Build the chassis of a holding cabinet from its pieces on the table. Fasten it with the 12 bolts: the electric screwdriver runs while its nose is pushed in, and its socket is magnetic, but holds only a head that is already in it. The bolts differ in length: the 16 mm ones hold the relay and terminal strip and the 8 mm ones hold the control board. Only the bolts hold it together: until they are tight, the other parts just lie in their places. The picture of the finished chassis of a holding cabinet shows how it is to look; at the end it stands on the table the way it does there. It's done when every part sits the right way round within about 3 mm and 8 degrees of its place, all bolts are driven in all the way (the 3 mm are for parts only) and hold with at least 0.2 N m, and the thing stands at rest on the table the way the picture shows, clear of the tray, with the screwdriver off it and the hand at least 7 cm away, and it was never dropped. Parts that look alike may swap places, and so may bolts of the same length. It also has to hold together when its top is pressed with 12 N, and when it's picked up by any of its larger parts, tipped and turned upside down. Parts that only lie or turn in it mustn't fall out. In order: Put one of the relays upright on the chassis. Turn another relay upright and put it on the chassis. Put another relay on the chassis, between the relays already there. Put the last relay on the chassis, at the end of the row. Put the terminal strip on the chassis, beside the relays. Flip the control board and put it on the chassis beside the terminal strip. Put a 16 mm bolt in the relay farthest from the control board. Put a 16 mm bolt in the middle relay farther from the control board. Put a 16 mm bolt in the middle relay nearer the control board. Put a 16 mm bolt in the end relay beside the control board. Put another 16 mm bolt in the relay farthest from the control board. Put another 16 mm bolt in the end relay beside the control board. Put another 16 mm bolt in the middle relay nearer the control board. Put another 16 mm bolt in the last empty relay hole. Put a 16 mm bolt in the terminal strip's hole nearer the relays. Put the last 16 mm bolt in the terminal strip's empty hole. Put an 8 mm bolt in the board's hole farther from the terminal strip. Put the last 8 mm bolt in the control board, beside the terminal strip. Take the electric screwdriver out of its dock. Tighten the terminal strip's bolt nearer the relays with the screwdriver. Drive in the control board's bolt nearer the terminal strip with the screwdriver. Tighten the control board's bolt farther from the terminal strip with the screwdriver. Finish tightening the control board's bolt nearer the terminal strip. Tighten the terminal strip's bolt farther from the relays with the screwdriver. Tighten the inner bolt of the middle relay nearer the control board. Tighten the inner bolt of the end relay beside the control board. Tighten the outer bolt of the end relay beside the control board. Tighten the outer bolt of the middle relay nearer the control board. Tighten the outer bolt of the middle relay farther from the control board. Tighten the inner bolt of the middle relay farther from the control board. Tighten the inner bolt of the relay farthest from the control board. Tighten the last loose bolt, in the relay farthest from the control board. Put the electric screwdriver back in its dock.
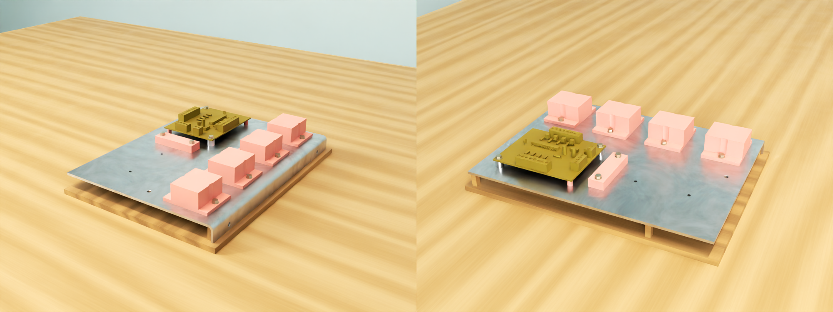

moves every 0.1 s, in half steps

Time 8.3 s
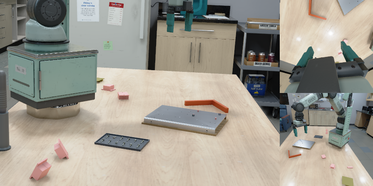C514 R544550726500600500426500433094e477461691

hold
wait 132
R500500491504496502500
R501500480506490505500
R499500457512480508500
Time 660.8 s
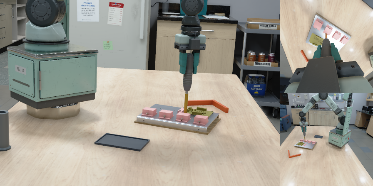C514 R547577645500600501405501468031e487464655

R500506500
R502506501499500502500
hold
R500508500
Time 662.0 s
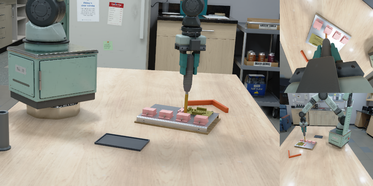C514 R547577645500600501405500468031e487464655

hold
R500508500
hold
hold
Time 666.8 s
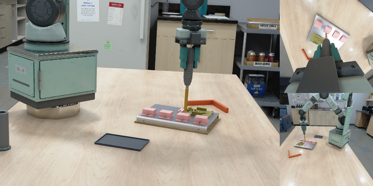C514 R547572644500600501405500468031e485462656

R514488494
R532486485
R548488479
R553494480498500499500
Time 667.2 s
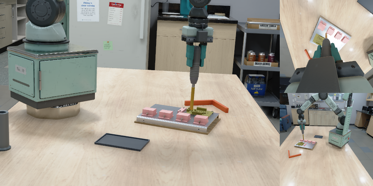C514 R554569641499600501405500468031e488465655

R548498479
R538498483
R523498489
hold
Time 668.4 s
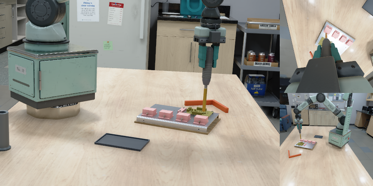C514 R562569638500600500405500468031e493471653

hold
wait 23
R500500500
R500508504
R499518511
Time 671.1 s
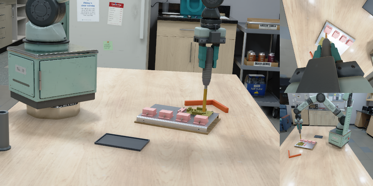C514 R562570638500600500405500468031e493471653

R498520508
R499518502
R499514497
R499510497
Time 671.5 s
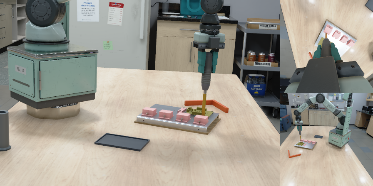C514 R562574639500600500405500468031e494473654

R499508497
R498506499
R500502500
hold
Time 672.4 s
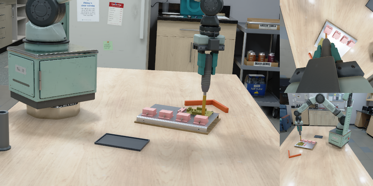C514 R562576639500600500405500468031e495473654

hold
R498508499
hold
hold
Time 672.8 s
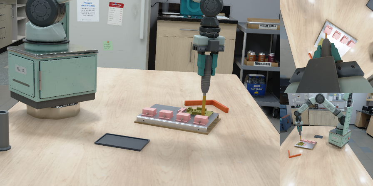C514 R562576639500600501405500468031e495474653

R500506500
hold
R500506500
R500508500
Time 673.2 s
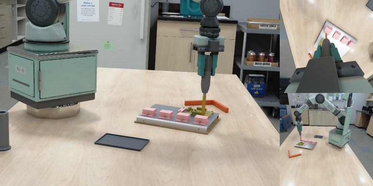C514 R562577639500600501405500468031e495474653

hold
hold
hold
hold
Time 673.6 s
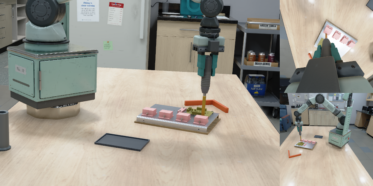C514 R562577639500600501405500468031e495474653

R500508500
hold
hold
hold
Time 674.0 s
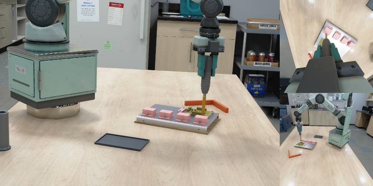C514 R562577639500600501405500468031e495474653

hold
hold
R500508500
hold
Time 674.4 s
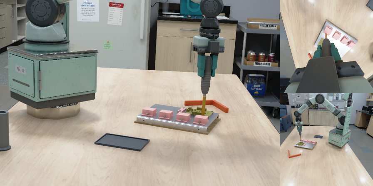C514 R562577639500600501405500468031e495474653

hold
hold
hold
hold
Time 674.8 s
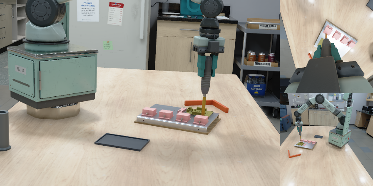C514 R562577639500600501405500468031e495474653

hold
R500508500
hold
hold
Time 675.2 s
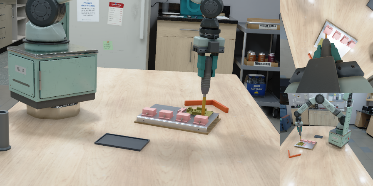C514 R562578639500600500405500468031e495474653

hold
hold
hold
hold
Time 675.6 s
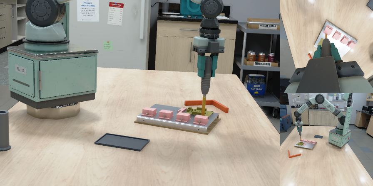C514 R562578639500600500405500468031e496474653

R501508498
hold
R498506499
hold
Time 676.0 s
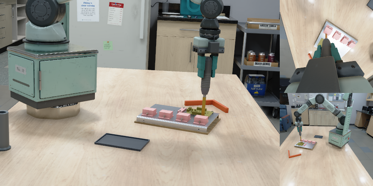C514 R562578639500600501405500468031e496474653

R500506500
hold
hold
hold
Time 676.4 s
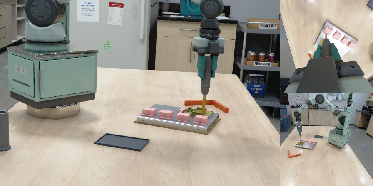C514 R562578639500600501405500468031e496474653

R500508500
hold
hold
hold
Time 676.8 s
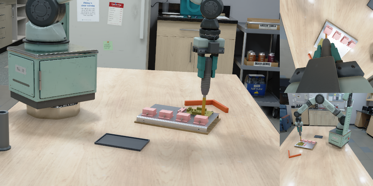C514 R562578639500600501405500468031e496475653

hold
hold
hold
hold
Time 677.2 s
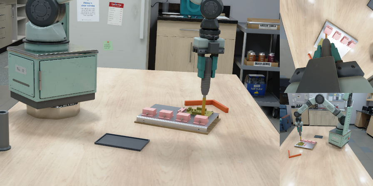C514 R562578639500600500405500468031e496475653

hold
hold
hold
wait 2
R500500500
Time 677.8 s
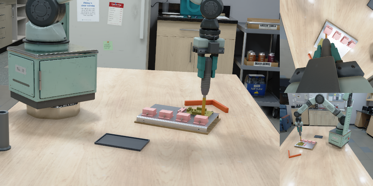C514 R562578639500600501405500468031e496475653

R501496503497500501500
R506498510491500504500
R512500520485500508500
R513500527479500510500
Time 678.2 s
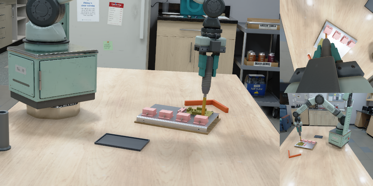C514 R563578641496600494405494469031e497476658

R516500530477500511500
R518500531476500512500
R521502530478500513500
R517502524481500511500
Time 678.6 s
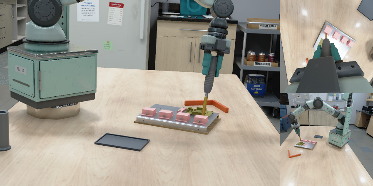C514 R567579648486596477406479471031e503486669

R511502519486498506500
R508500515488498505500
hold
R500492500497500501500
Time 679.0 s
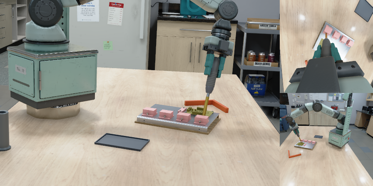C514 R569580651483594470408474472031e505491674

R500486500497500501500
R502476501
R501472503
R500482500
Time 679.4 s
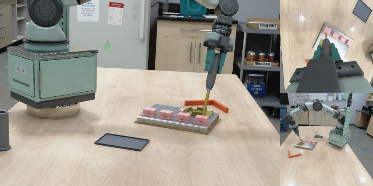C514 R569575651482593469408473473031e504490674

hold
hold
hold
hold
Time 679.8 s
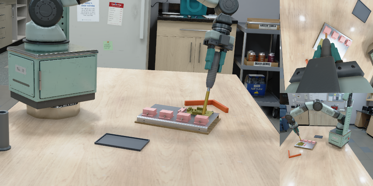C514 R569575651482593469408473473031e504489674

hold
hold
hold
hold
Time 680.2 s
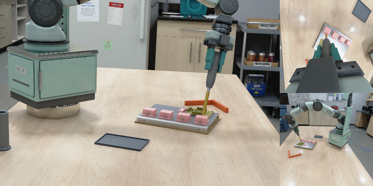C514 R569575651482593469408473473031e504489674

hold
hold
hold
hold
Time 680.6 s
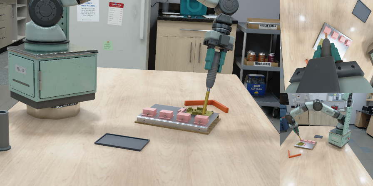C514 R569575651482593469408473473031e504489674

hold
hold
hold
hold
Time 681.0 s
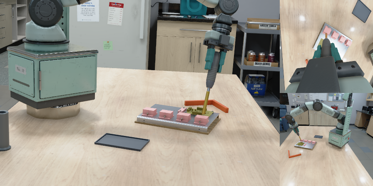C514 R569575651482593469408473473031e504489674

hold
hold
hold
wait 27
R498496499
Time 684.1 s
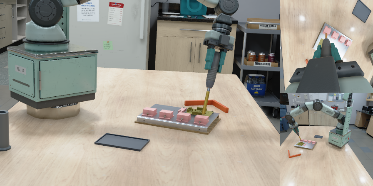C514 R569575651482593469408473473031e504489674

R498488499
R493476492504500497500
R488464476510502494500
R480458454519502489500
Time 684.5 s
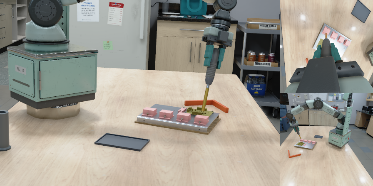C514 R567570648484595472407477472031e501484672

R471466432527502487500
R464480424530504484500
R465496431528504485500
R471506443522502487500
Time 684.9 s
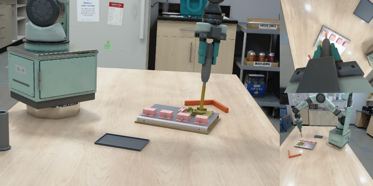C514 R560566634495600493404494471031e493470656

R480512463513502491500
R492512480506500496500
R497508492503500499500
hold
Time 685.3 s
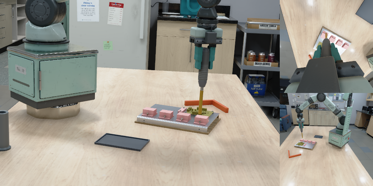C514 R558569628500600500404500471031e491469649

hold
hold
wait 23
R497504501501500498500
R501516503
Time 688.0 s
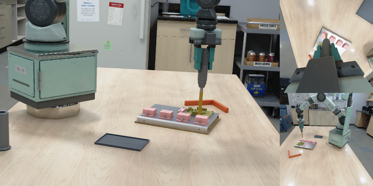C514 R557570628501600500404501472031e491469649

R498522499502500496500
R498520499
R500514500
R502510505
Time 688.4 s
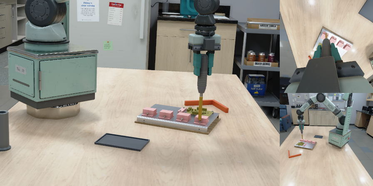C514 R557574628502600501404502472031e492470648

R502508505
R501506503
R500504500
hold
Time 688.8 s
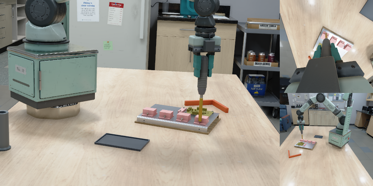C514 R558576629502600501404502472031e492471649

hold
hold
hold
R500500500
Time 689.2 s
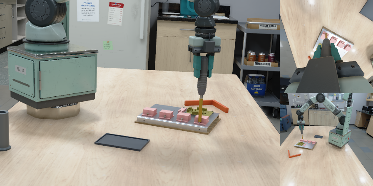C514 R557576629502600501404502472031e492471649

R500504500
R500510500
R500512500
hold
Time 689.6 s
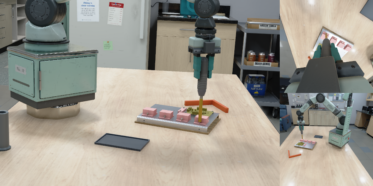C514 R558577629502600501404502472031e493472648

hold
hold
hold
hold
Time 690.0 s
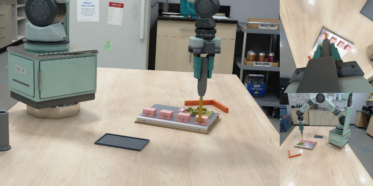C514 R558577629501600501404502472031e493472648

R499508502
R500508500500500500500
R500508500
hold
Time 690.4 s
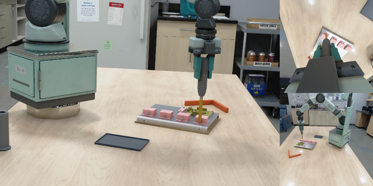C514 R558577629501600501404502471031e493472648

hold
hold
R500508500
hold
